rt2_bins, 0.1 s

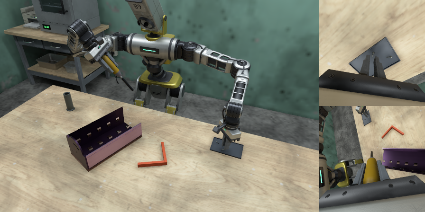R 461 -36 367, -20 54 -82, 95 -9 -29, 31. L 425 507 37, 0 -1 -100, -80 -60 0, 13. Base. Camera 1281 473 824, -77 -27 -58, -33 94 1

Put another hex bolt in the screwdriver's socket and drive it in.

0 128 128 128 128 128 128 255 128 128 128 128 128 128 226 128 128 128
